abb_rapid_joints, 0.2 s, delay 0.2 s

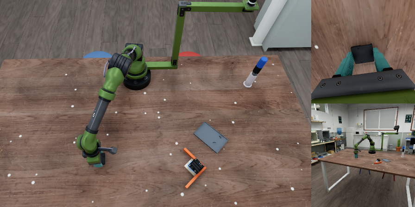R joints 7 48 -20 81 -144 -64 -110, 477 -170 27, 0 0 -100, 100 9 0, 53. Camera 773 56 1013, -51 4 -86, 4 100 2
MoveAbsJ [6.5,48.2,-20.5,80.5,-143.8,-64.2,-109.8], vmax, fine, tool0;
g_MoveTo 53.1;

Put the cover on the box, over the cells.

MoveAbsJ [-1.2,43.9,-20.1,83.5,-145.3,-65.2,-106.7], vmax, fine, tool0;
g_MoveTo 47.5;
